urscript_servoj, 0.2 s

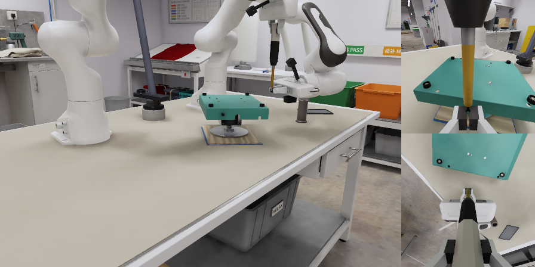R joints -5 26 63 94 -25 70 6, 499 120 374, 4 6 -100, -83 55 0, 28. L joints 4 35 1 112 62 101 28, 505 129 167, -56 -82 -9, -83 56 0, 3. Camera 1067 -963 345, -61 74 -28, 77 64 2
servoj([-0.0873, 0.4589, 1.1051, 1.6396, -0.4319, 1.2303, 0.1107]) # right
rq_move(167) # right
servoj([0.0700, 0.6184, 0.0122, 1.9620, 1.0737, 1.7559, 0.4930]) # left
rq_move(246) # left

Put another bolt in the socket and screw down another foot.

servoj([-0.0891, 0.4591, 1.1040, 1.6492, -0.4334, 1.2204, 0.1139]) # right
rq_move(255) # right
servoj([0.0551, 0.6374, 0.0221, 1.9575, 1.0941, 1.7891, 0.4877]) # left
rq_move(241) # left
